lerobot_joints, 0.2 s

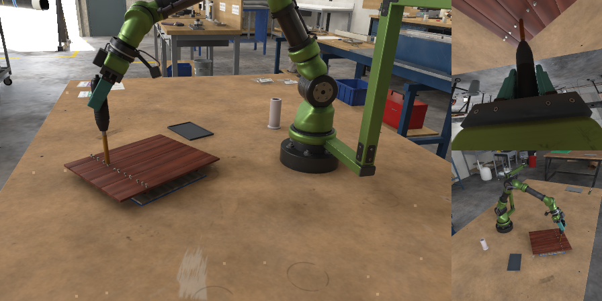R joints 6 25 8 87 -17 41 -6, 569 4 208, 53 0 -85, 0 100 0, 38. Camera 472 911 459, -22 -89 -40, -97 23 2
{"j1.pos": 5.7, "j2.pos": 25.2, "j3.pos": 8.3, "j4.pos": 87.4, "j5.pos": -17.1, "j6.pos": 41.4, "j7.pos": -6.0, "grip.pos": 41}

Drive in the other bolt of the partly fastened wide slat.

{"j1.pos": 5.6, "j2.pos": 25.4, "j3.pos": 8.2, "j4.pos": 87.6, "j5.pos": -17.0, "j6.pos": 40.9, "j7.pos": -5.7, "grip.pos": 0}
